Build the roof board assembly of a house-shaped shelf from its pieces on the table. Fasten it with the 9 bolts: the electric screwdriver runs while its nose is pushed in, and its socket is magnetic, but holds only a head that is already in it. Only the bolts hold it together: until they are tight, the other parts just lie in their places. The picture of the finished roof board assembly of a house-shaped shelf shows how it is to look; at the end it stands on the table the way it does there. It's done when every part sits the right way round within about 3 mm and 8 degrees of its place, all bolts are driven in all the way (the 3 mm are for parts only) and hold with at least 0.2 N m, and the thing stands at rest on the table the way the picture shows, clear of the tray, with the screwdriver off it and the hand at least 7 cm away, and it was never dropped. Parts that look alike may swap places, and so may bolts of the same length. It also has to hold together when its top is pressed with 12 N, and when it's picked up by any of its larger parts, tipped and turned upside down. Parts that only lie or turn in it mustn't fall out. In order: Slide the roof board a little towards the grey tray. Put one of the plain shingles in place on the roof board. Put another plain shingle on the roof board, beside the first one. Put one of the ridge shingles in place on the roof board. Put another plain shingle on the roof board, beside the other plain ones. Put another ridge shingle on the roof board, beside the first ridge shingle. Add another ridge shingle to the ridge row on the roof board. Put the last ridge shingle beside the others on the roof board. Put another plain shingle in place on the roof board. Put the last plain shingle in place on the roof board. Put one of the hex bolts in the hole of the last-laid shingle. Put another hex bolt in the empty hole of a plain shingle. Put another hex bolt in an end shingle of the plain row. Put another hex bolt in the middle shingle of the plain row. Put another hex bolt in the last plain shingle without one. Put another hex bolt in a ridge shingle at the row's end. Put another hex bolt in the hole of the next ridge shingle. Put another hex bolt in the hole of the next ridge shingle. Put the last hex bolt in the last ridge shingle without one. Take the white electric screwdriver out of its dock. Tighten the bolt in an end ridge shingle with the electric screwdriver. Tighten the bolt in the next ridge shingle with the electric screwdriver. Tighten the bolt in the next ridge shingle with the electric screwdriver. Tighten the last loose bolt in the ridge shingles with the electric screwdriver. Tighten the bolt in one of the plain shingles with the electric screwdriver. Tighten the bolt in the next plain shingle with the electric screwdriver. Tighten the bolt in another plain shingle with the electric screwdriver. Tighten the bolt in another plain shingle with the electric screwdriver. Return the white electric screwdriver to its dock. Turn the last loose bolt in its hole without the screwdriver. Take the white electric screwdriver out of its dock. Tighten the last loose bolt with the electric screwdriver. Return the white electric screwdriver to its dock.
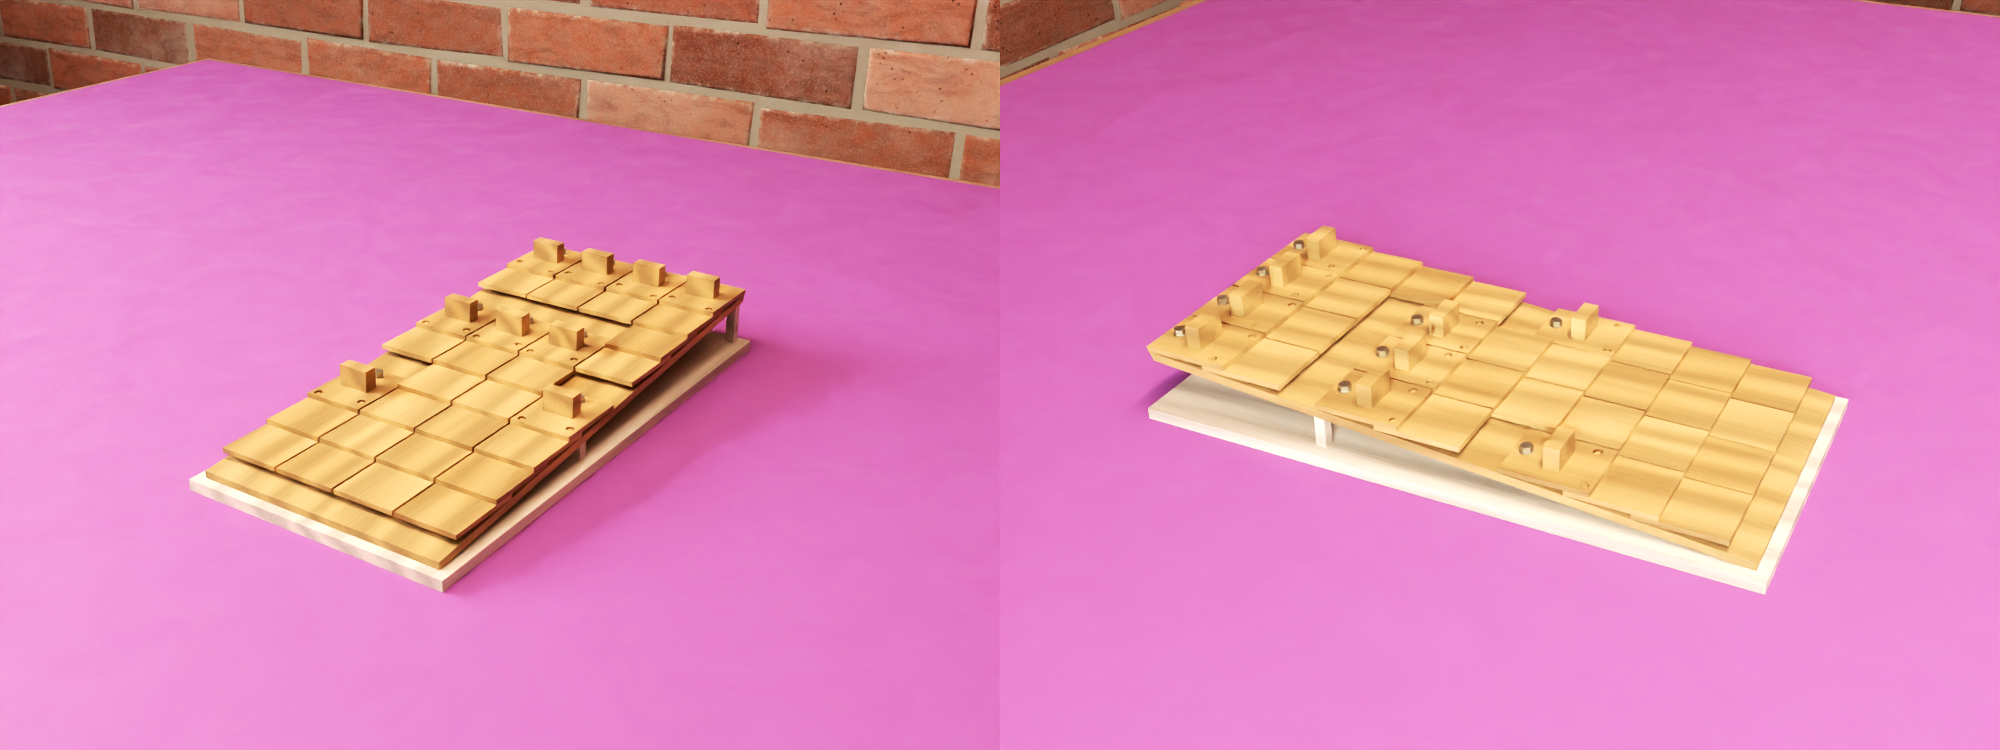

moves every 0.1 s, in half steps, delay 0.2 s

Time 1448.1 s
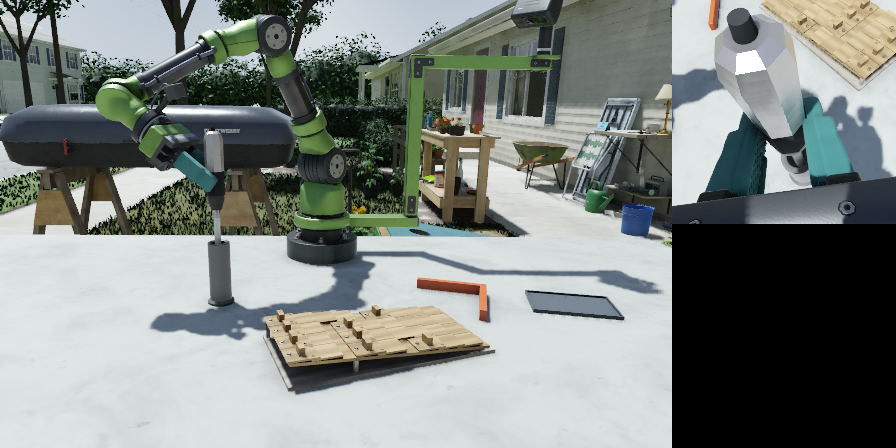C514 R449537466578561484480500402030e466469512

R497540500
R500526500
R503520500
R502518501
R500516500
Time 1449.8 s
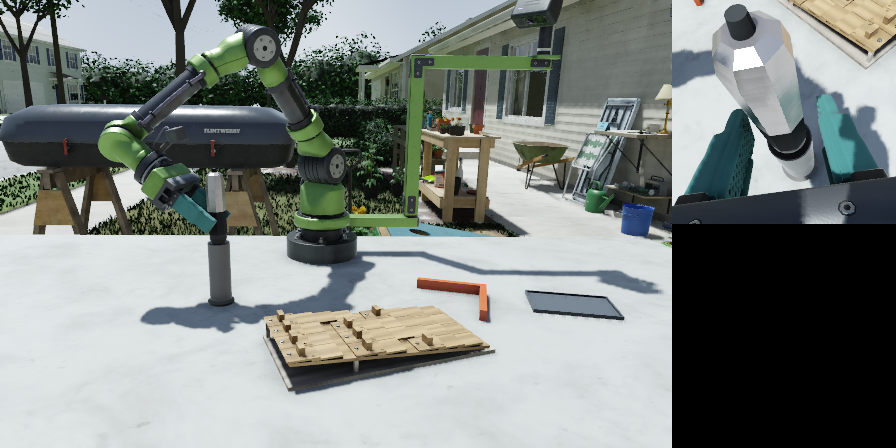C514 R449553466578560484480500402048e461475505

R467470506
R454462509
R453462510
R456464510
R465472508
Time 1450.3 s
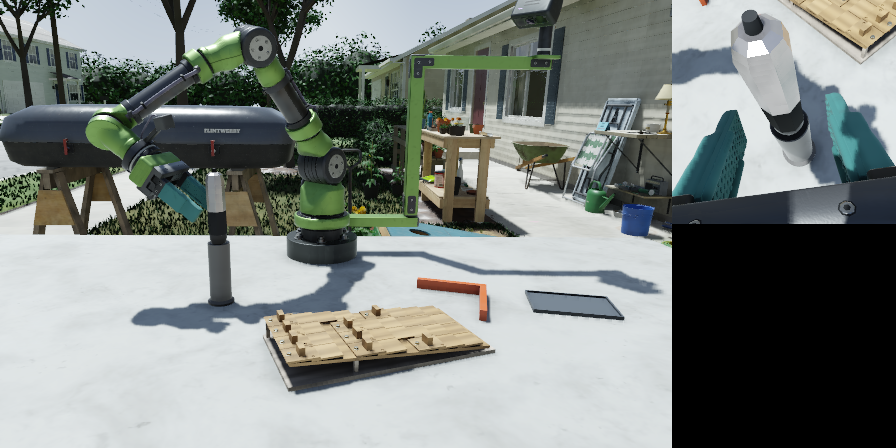C514 R442547467578561484480500402060e458475507

R478482505
R487490503
hold
hold
hold
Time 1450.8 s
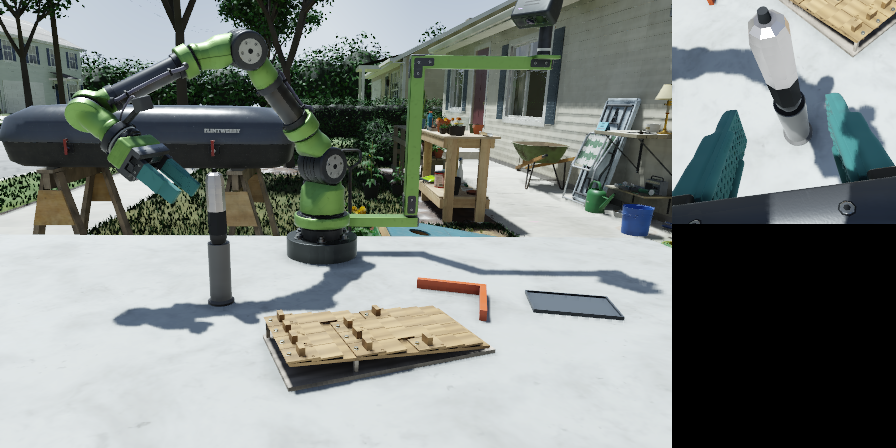C514 R434541469578561484480500402060e454476510

hold
hold
hold
hold
hold
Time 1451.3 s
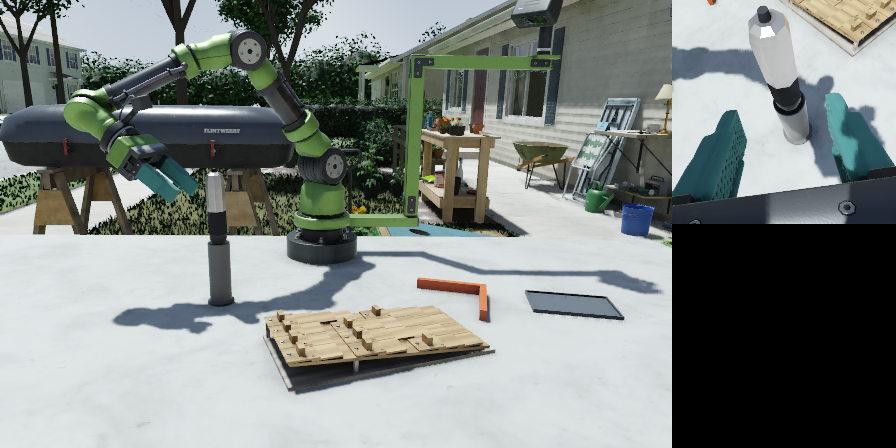C514 R434540469578561484480500402060e454476510

hold
hold
hold
hold
hold
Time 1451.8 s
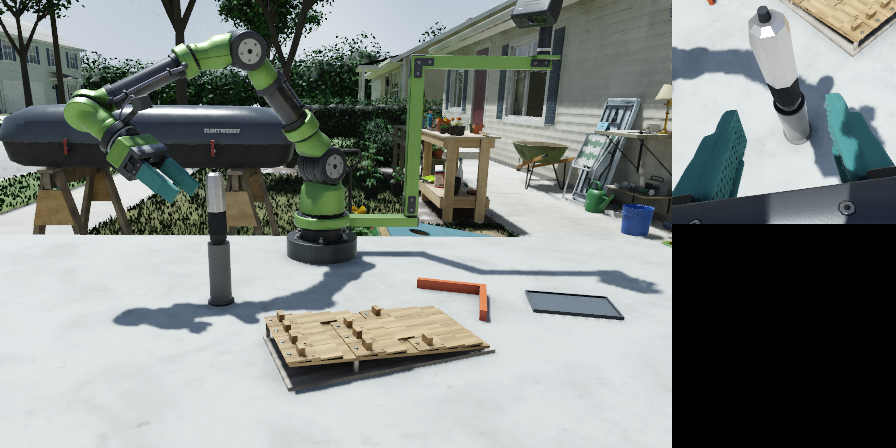C514 R434540469578561484480500402060e454476510

done
